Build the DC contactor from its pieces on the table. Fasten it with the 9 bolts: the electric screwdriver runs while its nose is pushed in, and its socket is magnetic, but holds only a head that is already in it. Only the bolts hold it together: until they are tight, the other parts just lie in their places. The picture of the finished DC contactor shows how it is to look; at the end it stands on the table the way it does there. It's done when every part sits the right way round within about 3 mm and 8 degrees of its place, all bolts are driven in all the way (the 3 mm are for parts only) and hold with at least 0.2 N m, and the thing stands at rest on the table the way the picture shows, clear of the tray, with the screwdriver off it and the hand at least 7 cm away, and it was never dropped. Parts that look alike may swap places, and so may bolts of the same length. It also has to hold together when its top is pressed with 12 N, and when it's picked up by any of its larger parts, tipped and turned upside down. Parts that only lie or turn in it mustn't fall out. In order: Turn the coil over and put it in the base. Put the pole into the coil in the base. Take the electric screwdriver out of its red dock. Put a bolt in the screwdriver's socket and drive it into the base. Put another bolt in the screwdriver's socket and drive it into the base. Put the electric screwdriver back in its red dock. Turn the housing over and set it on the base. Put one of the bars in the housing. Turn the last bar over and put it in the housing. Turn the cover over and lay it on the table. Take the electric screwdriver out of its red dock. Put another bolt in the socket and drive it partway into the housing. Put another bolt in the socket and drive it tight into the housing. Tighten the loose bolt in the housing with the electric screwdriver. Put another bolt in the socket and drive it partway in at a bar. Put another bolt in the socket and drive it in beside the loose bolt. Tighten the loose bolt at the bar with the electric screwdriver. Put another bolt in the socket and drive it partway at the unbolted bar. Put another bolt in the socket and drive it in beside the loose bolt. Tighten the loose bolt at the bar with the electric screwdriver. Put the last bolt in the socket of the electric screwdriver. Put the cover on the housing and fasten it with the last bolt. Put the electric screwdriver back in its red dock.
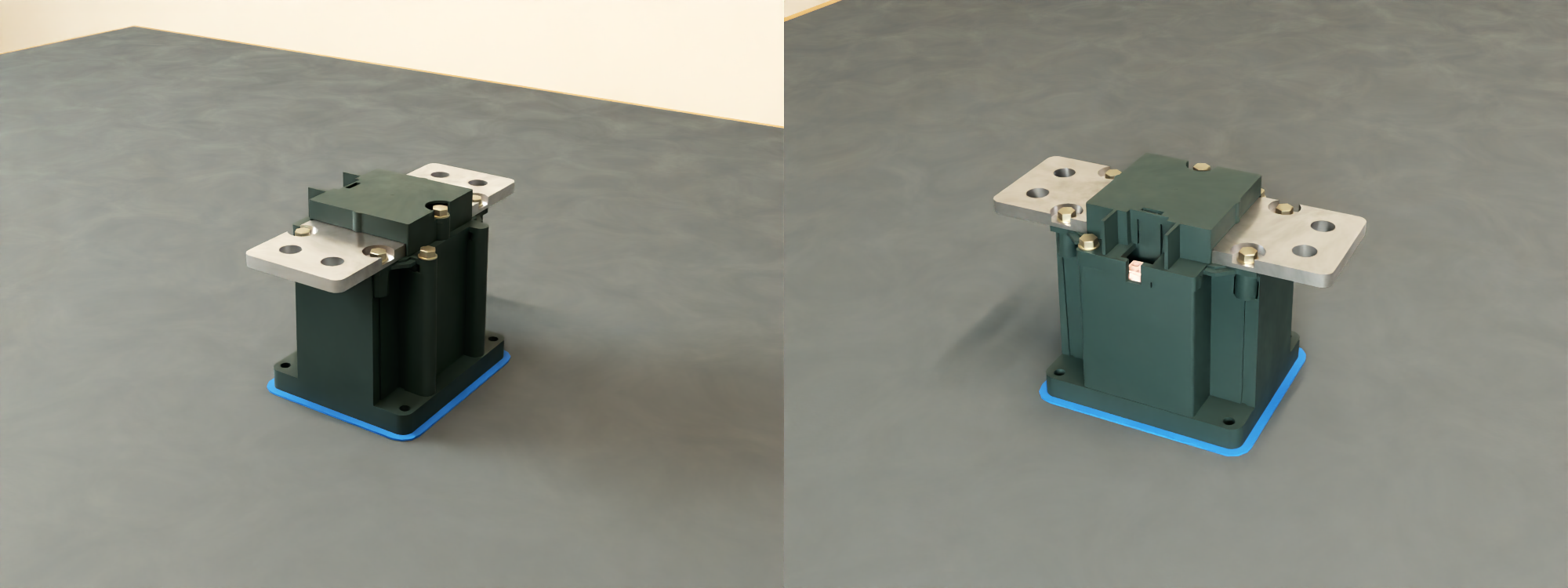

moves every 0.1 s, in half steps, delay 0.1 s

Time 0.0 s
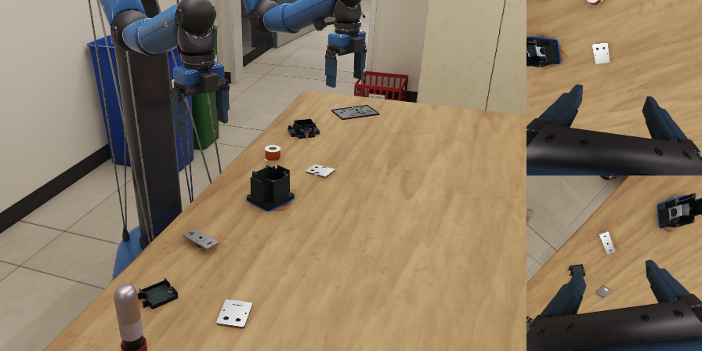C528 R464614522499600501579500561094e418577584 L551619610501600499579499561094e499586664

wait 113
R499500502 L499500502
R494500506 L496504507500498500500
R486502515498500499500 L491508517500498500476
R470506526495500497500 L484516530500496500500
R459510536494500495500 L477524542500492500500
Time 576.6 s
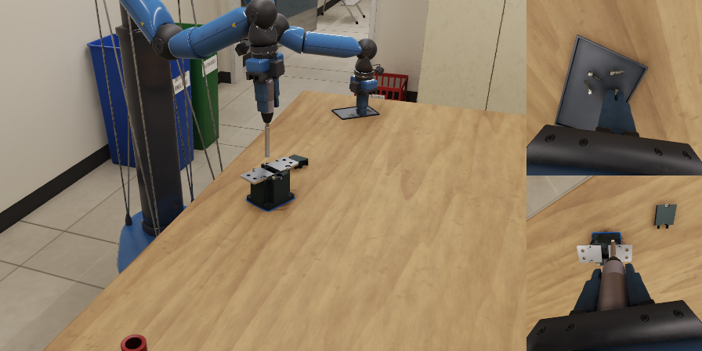C528 R500626579506600495561500579035e433594625 L584685719500600500551500414003e506608724

hold
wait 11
R497498509502500499500 L498494501
R493498519505502496500 L498488501
R488498535510504491500 L495480497498496501500
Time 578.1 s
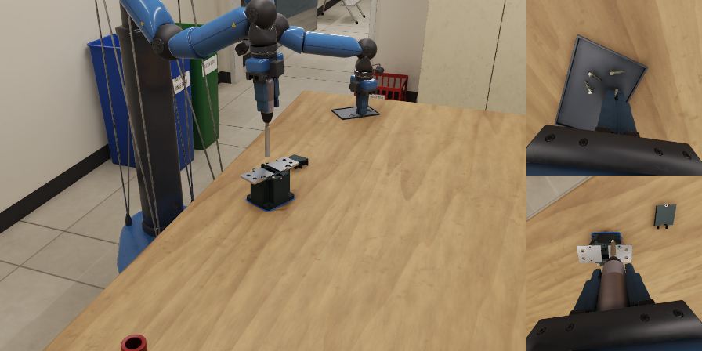C528 R499626579507600495561500579035e433594625 L584684719500600500551500414003e506608724

R484496549514506485500 L489474493498488501500
R480498565519506481500 L481472485496476501500
R478496578523508478500 L472472477493464504500
R474498585525510478500 L463476469492452507500
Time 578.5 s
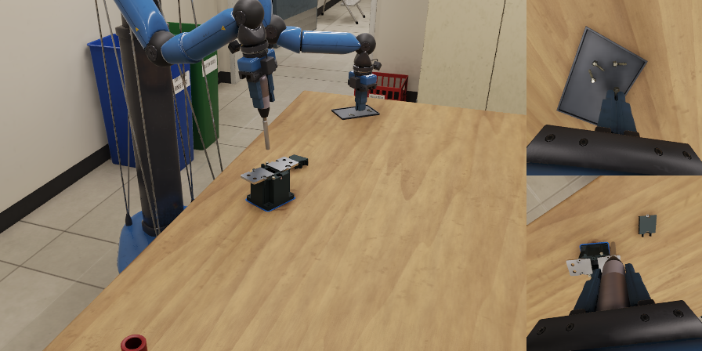C528 R497626590517598505563485576035e426601629 L582679717500600498559498419003e503609724

R473500588525510478500 L455484462490442509500
R472500586526508475500 L450488459489436512500
R470498587526508475500 L450488459490432514500
R469496585526510475500 L447486458491432517500
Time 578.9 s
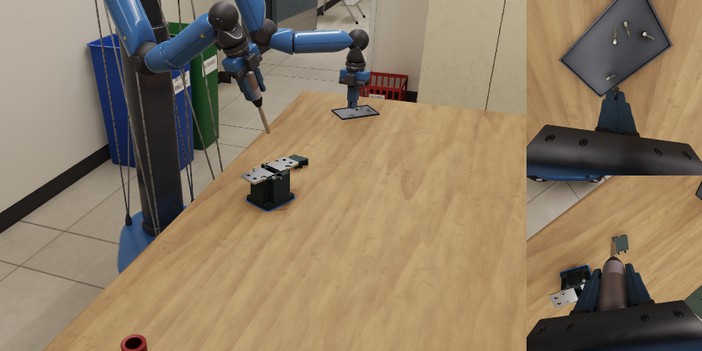C528 R490626611538590522563458565035e408612641 L571675708496599488590499457003e493613724

R471496584526510475500 L445486456491432519500
R477496576525508478500 L445488456494432521500
R480498565519506481500 L447490458497434524500
R484498549514506485500 L449492457497434526500
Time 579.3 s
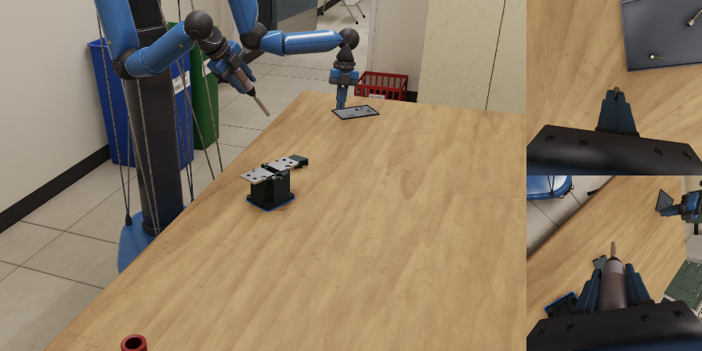C528 R484626629554577534558437551035e392616652 L559672699490597479599512508003e486615724

R490496535512504490500 L449492455497434526500
R496498520 L447490456501436529500
R498498507501500498500 L445490456501438531500
L445488458504438532500
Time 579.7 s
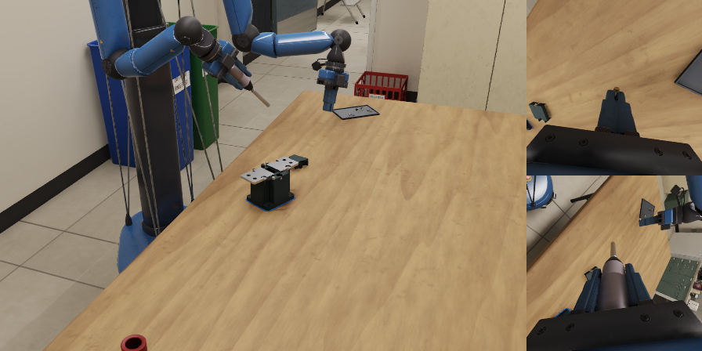C528 R483626635559571537555430546035e387617656 L547670689482594472578531554003e480616724

L443488459506438534500
L445486458507438536500
L445486456509440537500
L447488456511442536500
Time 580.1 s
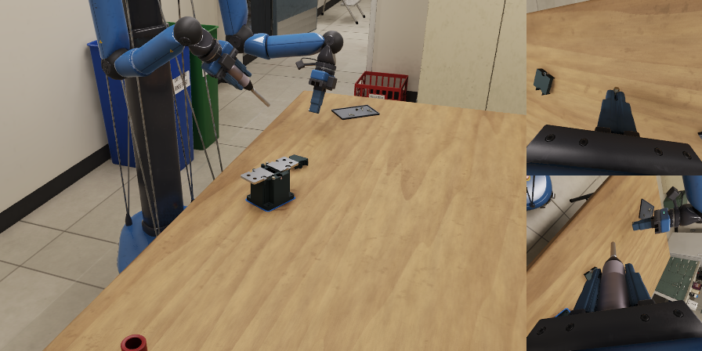C528 R483626635560571537555430546035e387617656 L535667679473590465535543583003e475617724

R498498501502500499500 L447488458514442538500
R500498500 L447488458517444541500
R501500502 L445486458517446541500
R504506505 L446486460519448540500
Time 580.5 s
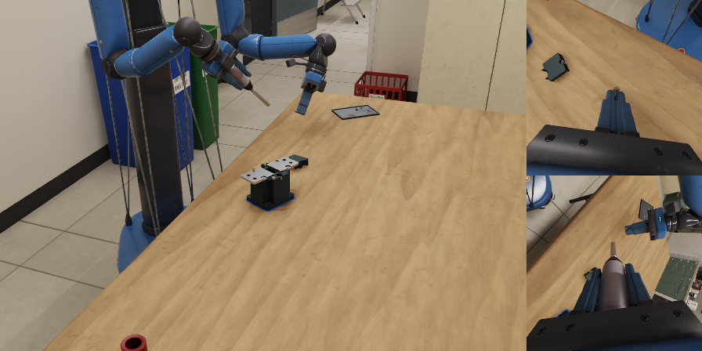C528 R483626635560571538555430545035e387617656 L523665669463584461484535592003e471617725

R507512508 L448486461521450540500
R512514511 L456488465519458536500
R514514512 L462492472518466530500
R511512509 L473494481513474523500
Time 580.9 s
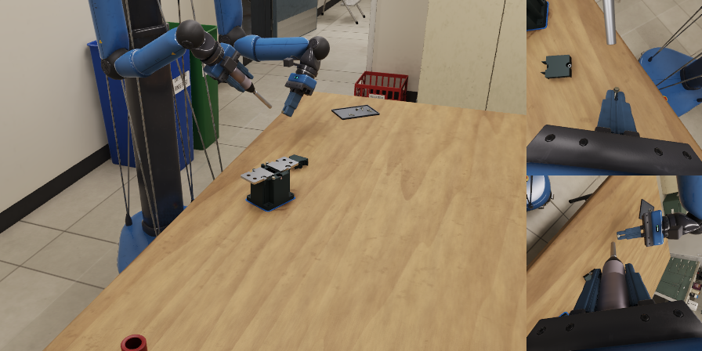C528 R485629637560571538555430545035e387617656 L512662661454579459446511583003e470617725

R509510508 L481496487509484514500
L490498495504492507500
L498498499
R498498501
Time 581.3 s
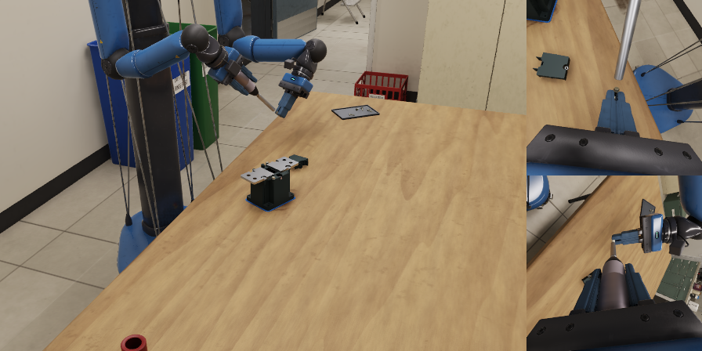C528 R486631639560571538555430545035e387617656 L508662659451576459436501577003e469617725

hold
hold
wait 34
R503500503
R507502508
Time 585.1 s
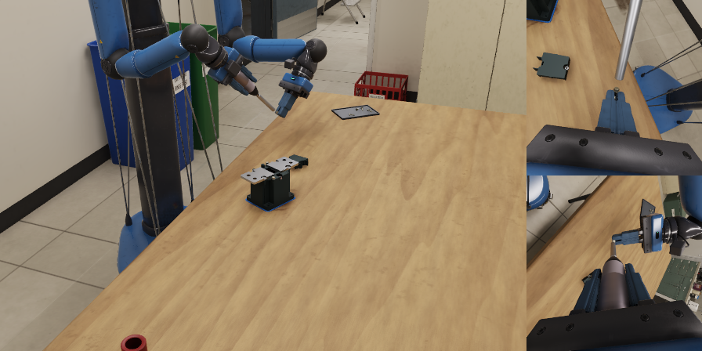C528 R486631639560571538555430545035e387617656 L509662659451576459437501577003e470617725

R507504510
R507506508
R504508507
R504508505 L498498501
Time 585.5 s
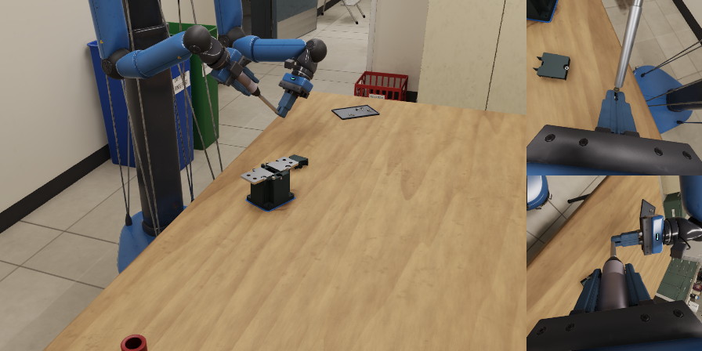C528 R488633641560571538555430545035e387617656 L509662659451576459437501577003e470617725

R506506505
R507508504
R508510506
R508508506
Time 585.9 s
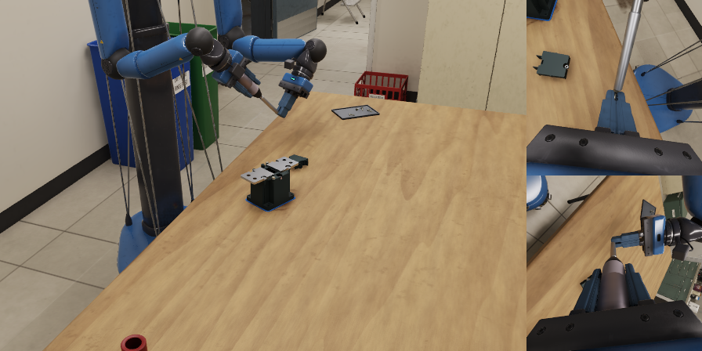C528 R489634641560571538555429545035e387617656 L509662659451577459436501577003e469617725

hold
R505502503
hold
R503500503
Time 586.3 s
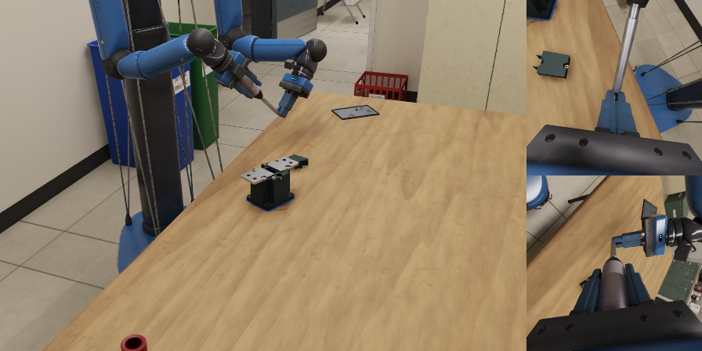C528 R490635642559571538555430545035e387617656 L509662659451577459436501577004e470617725

R501500504
R501502504
R501504504
R501504502
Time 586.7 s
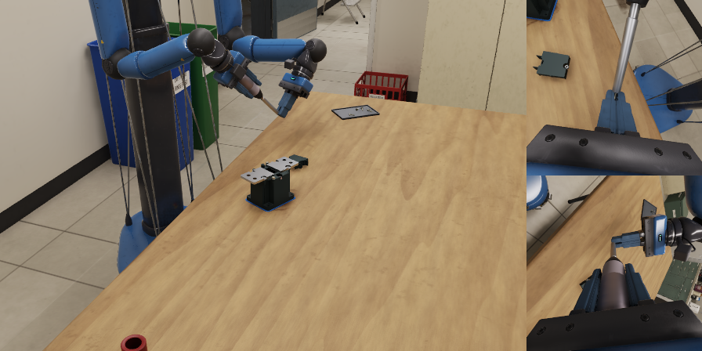C528 R490635642560571538555430546035e387617656 L509662659451577459436501577004e470617725

R502504501
hold
R501500502
R498496501
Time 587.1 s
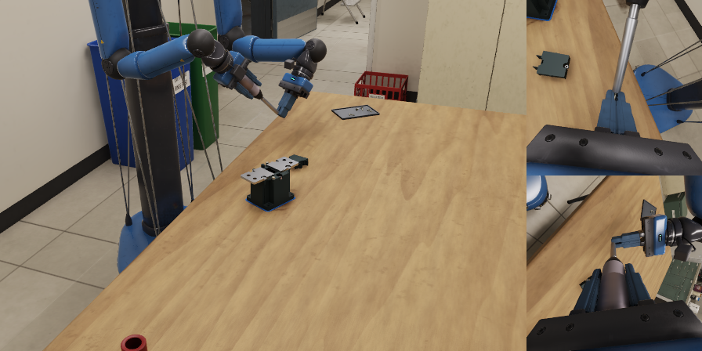C528 R490635641559571538555430545035e387617656 L509662659451577459436501577004e469617725

R498496501
hold
hold
hold
hold
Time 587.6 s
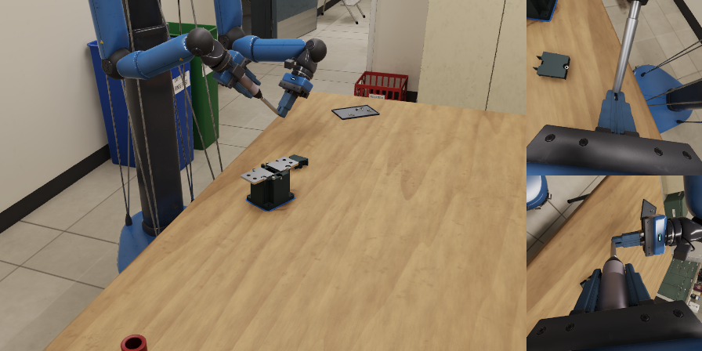C528 R489635641560571538555430545035e387617656 L509662659451577459436501577003e469617725

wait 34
L498498499500500500519
hold
hold
hold
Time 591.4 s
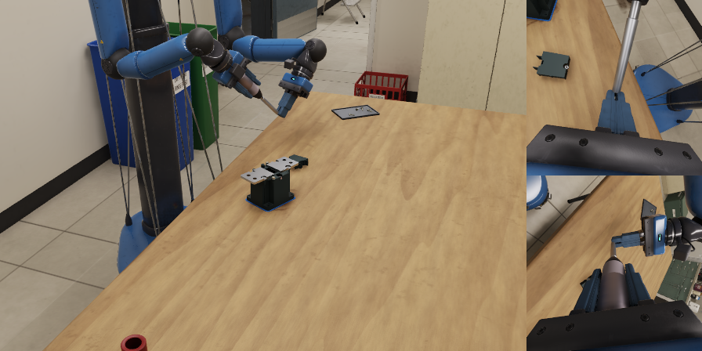C528 R489635641560571538555430545035e387617656 L509662659451577459436501577003e469617725

hold
R500498500
L500500500
hold
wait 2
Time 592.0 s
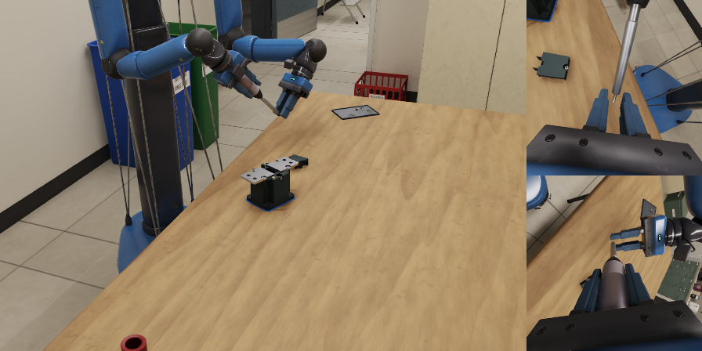C528 R489635641560571538555430545035e387617656 L508662659451577459436501577022e469617725

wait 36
R497494497 L503494503
R493490492498500501500 L509490508
R492484481496500501500 L519488515499506496500
R493480469494498502500 L533490525499512490497
R493478450489498505500 L548494540499518484500
